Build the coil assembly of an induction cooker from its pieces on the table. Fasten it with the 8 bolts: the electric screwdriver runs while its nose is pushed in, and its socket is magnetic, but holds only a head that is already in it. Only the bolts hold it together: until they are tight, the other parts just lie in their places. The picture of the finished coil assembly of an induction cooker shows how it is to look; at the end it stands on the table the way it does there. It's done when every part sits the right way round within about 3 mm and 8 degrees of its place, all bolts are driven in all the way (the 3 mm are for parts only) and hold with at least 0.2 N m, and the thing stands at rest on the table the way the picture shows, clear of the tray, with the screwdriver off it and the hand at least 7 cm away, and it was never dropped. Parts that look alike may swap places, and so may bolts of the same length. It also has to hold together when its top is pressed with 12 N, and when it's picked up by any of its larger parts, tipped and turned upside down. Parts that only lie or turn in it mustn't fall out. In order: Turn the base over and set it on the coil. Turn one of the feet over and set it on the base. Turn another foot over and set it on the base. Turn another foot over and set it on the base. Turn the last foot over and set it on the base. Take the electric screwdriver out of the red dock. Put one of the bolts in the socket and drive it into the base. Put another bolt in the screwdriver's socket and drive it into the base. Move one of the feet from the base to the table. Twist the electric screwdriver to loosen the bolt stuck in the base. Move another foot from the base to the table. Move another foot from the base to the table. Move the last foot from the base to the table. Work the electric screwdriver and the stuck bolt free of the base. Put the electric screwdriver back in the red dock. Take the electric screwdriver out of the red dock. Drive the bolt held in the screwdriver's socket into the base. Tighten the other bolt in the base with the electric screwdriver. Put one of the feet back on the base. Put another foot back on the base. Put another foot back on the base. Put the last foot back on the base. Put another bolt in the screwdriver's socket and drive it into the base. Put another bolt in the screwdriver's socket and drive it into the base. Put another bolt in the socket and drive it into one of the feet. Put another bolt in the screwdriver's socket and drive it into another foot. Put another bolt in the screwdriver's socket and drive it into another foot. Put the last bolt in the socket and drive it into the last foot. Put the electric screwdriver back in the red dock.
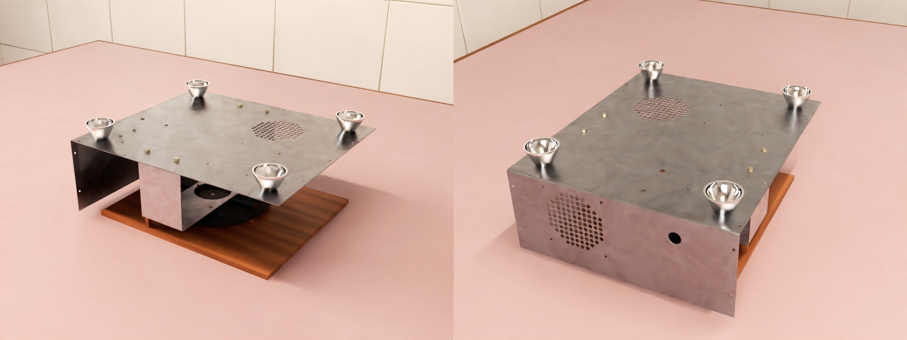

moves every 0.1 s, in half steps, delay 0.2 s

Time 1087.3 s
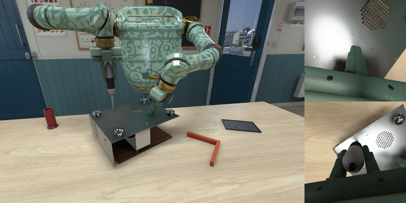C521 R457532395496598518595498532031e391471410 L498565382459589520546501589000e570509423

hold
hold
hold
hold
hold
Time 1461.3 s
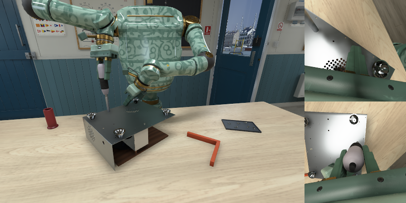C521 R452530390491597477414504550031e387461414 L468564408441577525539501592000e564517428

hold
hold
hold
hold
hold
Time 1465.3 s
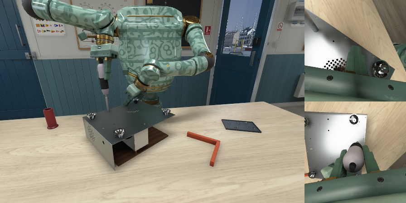C521 R452530390491597477414504550031e387461414 L468564408441577525539501592000e564517428

hold
hold
hold
hold
hold
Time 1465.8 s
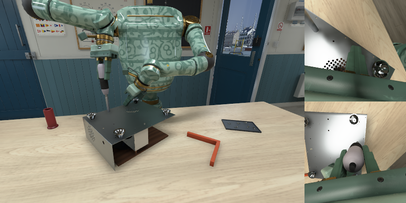C521 R452530390491597477414504550031e387461414 L468564408441577525539501592000e564517428

hold
hold
hold
hold
hold
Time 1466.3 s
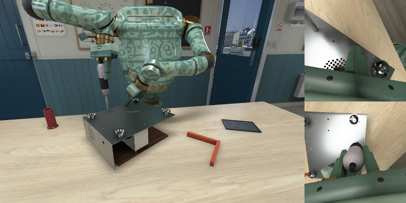C521 R452530390491597477414504550031e387461414 L468564408441577525539501592000e564517428

hold
hold
hold
hold
hold
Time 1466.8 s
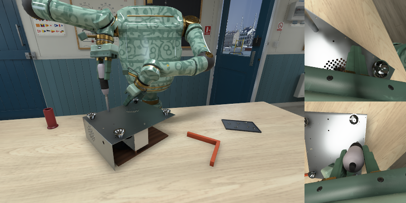C521 R452530390491597477414504550031e387461414 L468564408441577525539501592000e564517428

hold
hold
hold
hold
hold
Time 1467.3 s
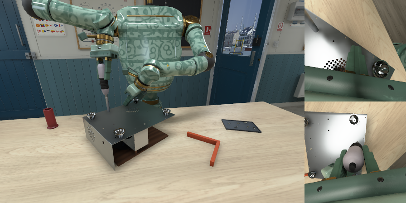C521 R452530390491597477414504550031e387461414 L468564408441577525539501592000e564517428

hold
hold
hold
hold
hold
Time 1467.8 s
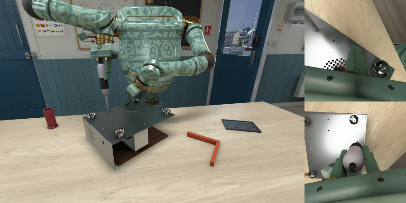C521 R452530390491597477414504550031e387461414 L468564408441577525539501592000e564517428

hold
hold
hold
hold
hold
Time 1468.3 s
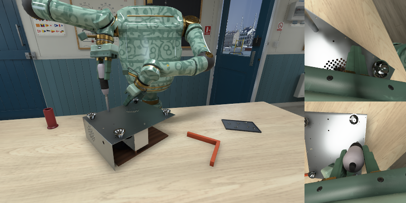C521 R452530390491597477414504550031e387461414 L468564408441577525539501592000e564517428

hold
hold
hold
hold
hold
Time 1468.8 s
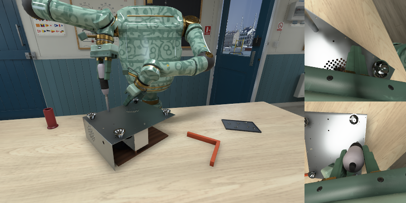C521 R452530390491597477414504550031e387461414 L468564408441577525539501592000e564517428

hold
hold
hold
hold
hold
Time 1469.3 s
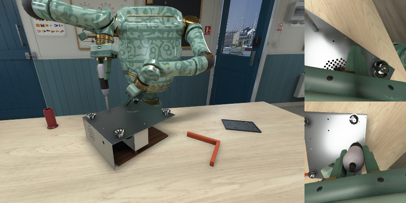C521 R452530390491597477414504550031e387461414 L468564408441577525539501592000e564517428

hold
hold
hold
hold
hold
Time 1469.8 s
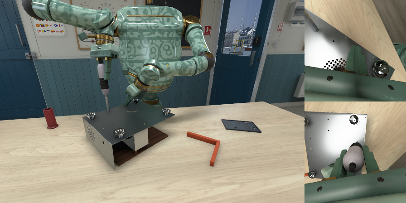C521 R452530390491597477414504550031e387461414 L468564408441577525539501592000e564517428

hold
hold
hold
L500508504
L502498503
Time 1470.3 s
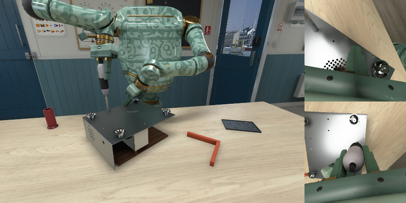C521 R452530390491597477414504550031e387461414 L468564408441577525539501592000e564517428

L502486503
L502474503498502501500
L504470502493506504500
L505478501486512511500
L509488499481518516500
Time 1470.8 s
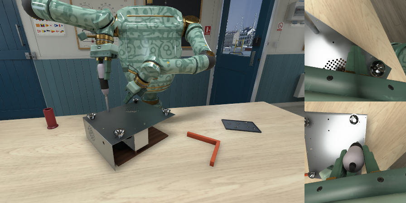C521 R452530390491597477414504550031e387461414 L468560408441577524541503591000e566516427

L512496500477520516500
L512498500475520517500
L512500500474520518500
L510500501474520518500
L512500500473520516500
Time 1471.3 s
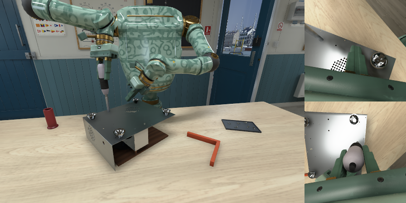C521 R452530390491597477414504550031e387461414 L471558408433572519555530578000e572520431

L512500500472520515500
L512498500472518515500
L512498500473518516500
L510498501472518515500
L510500501470518513500
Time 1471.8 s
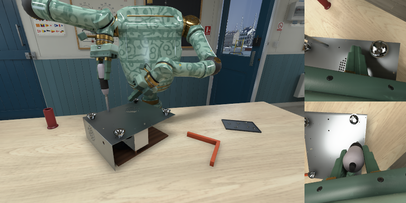C521 R452530390491597477414504550031e387461414 L475558408425565513561559553000e578525437

L510500501470518513500
L512498500472516515500
L514500501469516514500
L513500502468516512500
L512500500468514512500
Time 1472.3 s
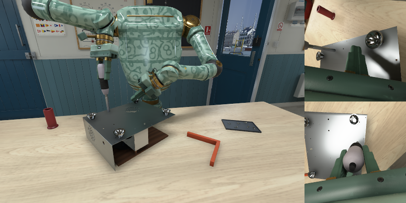C521 R452530390491597477414504550031e387461414 L477558408420559508559577525000e582529443

L512498500468514512500
L512498500468514512500
L511498498468514512500
L509500499467512511500
L512500500467512511500
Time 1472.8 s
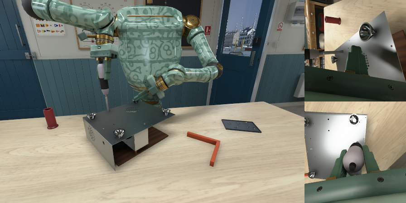C521 R452530390491597477414504550031e387461414 L481558407414550502550586488000e585532449

L512498500467512511500
L512498500466512509500
L512498500466510509500
L513500502466510509500e502516531
L512498500466510509500
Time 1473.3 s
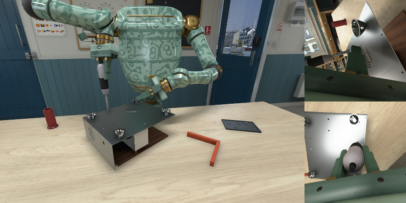C521 R452530390491597477413504550031e387461414 L484558407410543497541581459000e588535456

L512498500465508507500
L513498499463508508500
L513500499465508507500
L513500499465506507500
L512500500464506505500
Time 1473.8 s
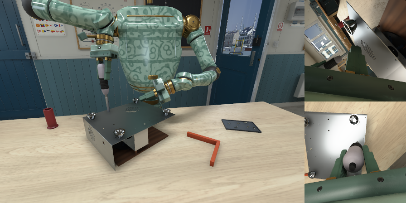C521 R452530390491597477414504550031e387461414 L487558407407535491530565430000e589538464

L512498500464506505500
L510498501464504505500
L507500500464504505500
L504502500464504505500
L499506498465502504500
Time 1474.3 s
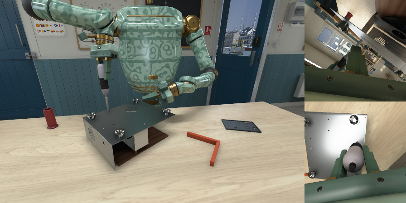C521 R452530390491597477414504550031e387461414 L490558407404526486524537410000e588541471

L491510496472502503500
L482512497483502503500
L478514499
L486510499
hold
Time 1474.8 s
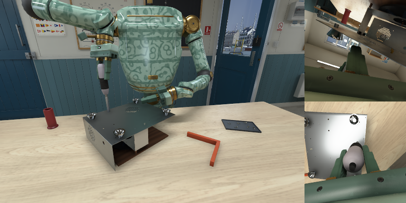C521 R452530390491597477414504550031e387461414 L487561406403519483521518404000e582544474

hold
hold
hold
hold
hold
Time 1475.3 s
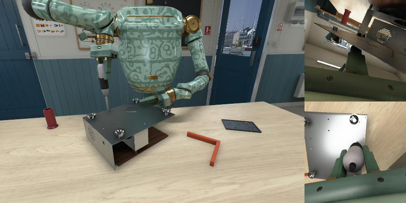C521 R452530390491597477414504550031e387461414 L486561406403520483521519404000e581544474

hold
hold
hold
hold
hold
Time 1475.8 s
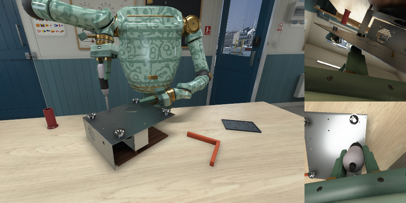C521 R452530390491597477414504550031e387461414 L486561406403520483521519404000e581544474

hold
hold
hold
hold
hold
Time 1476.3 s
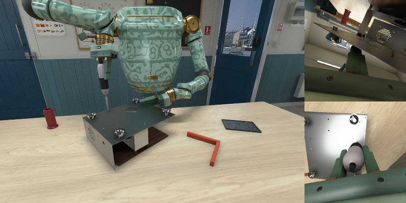C521 R452530390491597477414504550031e387461414 L486561406403520483521519404000e581544474

hold
hold
hold
hold
hold
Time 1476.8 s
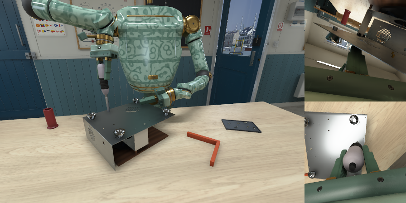C521 R452530390491597477413504550031e387461414 L486561406403520483521519404000e581544474

hold
hold
hold
hold
hold
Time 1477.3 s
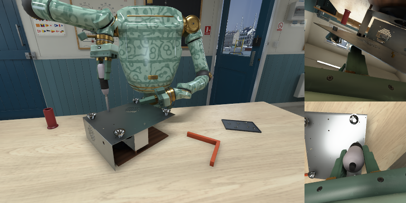C521 R452530390491597477414504550031e387461414 L486561406403520483521519404000e581544474

hold
hold
hold
hold
hold
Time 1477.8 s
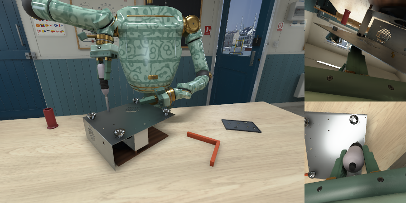C521 R452530390491597477414504550031e387461414 L486561406403520483521519404000e581544474

hold
hold
hold
hold
hold
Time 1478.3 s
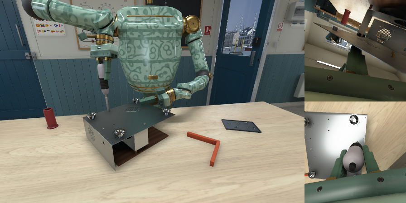C521 R452530390491597477413504550031e387461414 L486561406403520483521519404000e581544474

hold
hold
L503498501
L511496503
L519494505
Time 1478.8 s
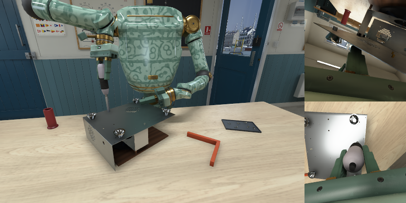C521 R452530390491597477414504550031e387461414 L487561406403520483521519404000e582544474

L522494506506500499500
L521494504513498499500
L511492503522498498500
L501492502531498498500
L496492500536498497500
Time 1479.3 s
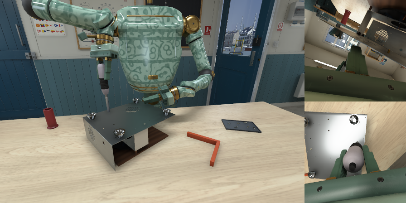C521 R452530390491597477414504550031e387461414 L491559407404523484522531408000e587542474

L494494501537498496500
L491494501536498495500
L491494501536496495500
L489494502536496495500
L489494502536496495500
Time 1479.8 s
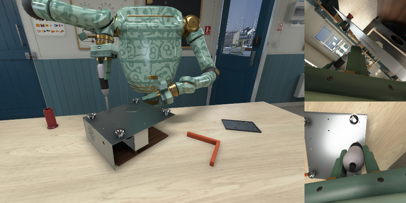C521 R452530390491597477414504550031e387461414 L489558407405531491527560425000e590539466

L489496502536494495500
L489498502535492493500
L488498503535492493500
L487498501534494494500
L487500501535492493500
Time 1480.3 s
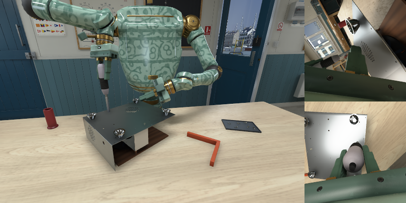C521 R452530390491597477414504550031e387461414 L485557407408539497535580452000e590535458

L487500501534492491500
L487500501534492491500
L487500501534490491500
L489500502533490489500
L489500502533490489500
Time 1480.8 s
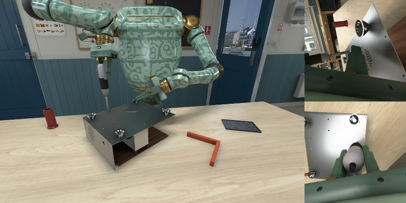C521 R452530390491597477414504550031e387461414 L481557407411546503545588484000e587532451

L487500501533490489500
L485500502533488489500
L487502501533488489500
L488500500532488488500
L488500500532486488500
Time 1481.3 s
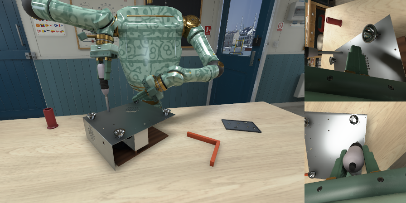C521 R452530390491597477414504550031e387461414 L478558407416553510554583517000e584528443

L487500501532486488500
L487500501531486486500
L487500501530486487500
L487498501530486487500e480490482
L488496500530486484500
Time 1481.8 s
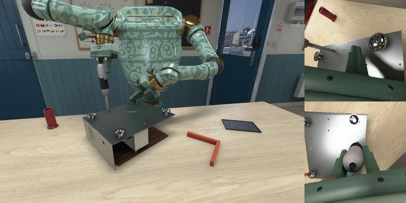C521 R452530390491597477414504550031e387461414 L474558407420558515558568545000e579524437

L487496501530484484500
L488498500528484485500
L489500502528484485500
L489500502527484484500
L487498501527482484500
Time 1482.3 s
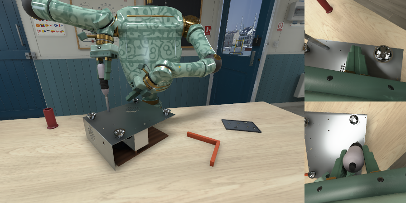C521 R452530390491597477414504550031e387461414 L470558407427565522557540572000e574519431

L490500499527482484500
L490502499527482484500
L488504500526482482500
L488508500523484484500
L491514501520486486500
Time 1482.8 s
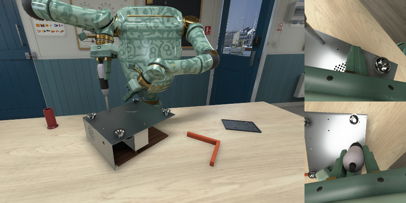C521 R452530390491597477414504550031e387461414 L467558407433569527548512587000e568514426

L496520500513490490500
L499524503
L501516502
hold
L500500500500500500500
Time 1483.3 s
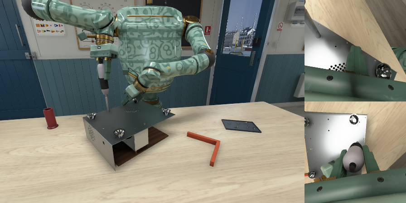C521 R452530390491597477414504550031e387461414 L466563407436571530542500591000e564514426

hold
hold
L501498502
hold
L500500500
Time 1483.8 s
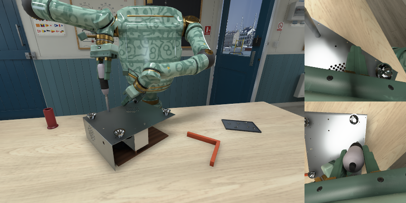C521 R452530390491597477414504550031e387461414 L466563407436571530542500591000e564514426

L500502500
L499504503
L499504503
L501506502
L501508502
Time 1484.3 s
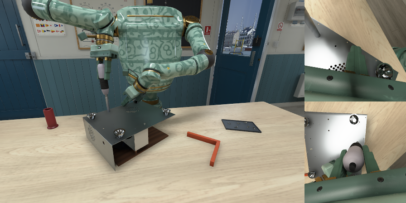C521 R452530390491597477414504550031e387461414 L466564407436571530542500591000e564515426

hold
L501510502
hold
hold
hold
